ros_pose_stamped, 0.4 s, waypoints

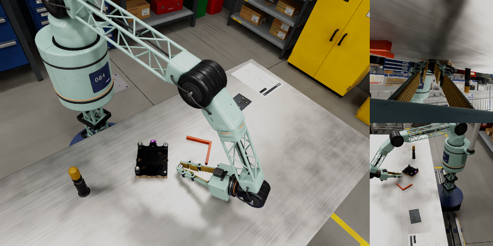R 674 -108 37, -93 2 -37, -2 -100 0, 23. Base. Camera 876 -629 1011, -26 59 -76, 86 50 9
pose: {position: {x: 0.6740, y: -0.1081, z: 0.0370}, orientation: {x: -0.828, y: 0.008, z: 0.560, w: 0.005}}
gripper: {position: 0.0228}
base: {forward: 0.0000, left: 0.0000, turn_left: 0.000}

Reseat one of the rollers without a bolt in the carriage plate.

pose: {position: {x: 0.6734, y: -0.1080, z: 0.0577}, orientation: {x: -0.828, y: 0.009, z: 0.561, w: 0.006}}
gripper: {position: 0.0101}
base: {forward: 0.0000, left: -0.0001, turn_left: 0.000}
